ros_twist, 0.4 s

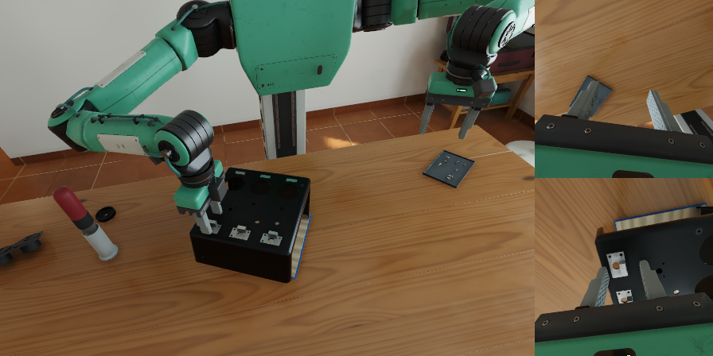R 543 -283 154, -1 0 -100, -90 44 1, 44. L 475 256 232, 0 -1 -100, -50 -87 1, 68. Camera 963 -194 624, -74 7 -67, 16 98 -8

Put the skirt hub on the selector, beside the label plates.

right_twist: {linear: {x: -0.080, y: -0.116, z: 0.045}, angular: {x: 0.03, y: 0.00, z: 0.47}}
right_gripper: {position: 0.068}
left_twist: {linear: {x: 0.001, y: 0.001, z: -0.001}, angular: {x: 0.00, y: 0.00, z: 0.00}}
left_gripper: {position: 0.068}
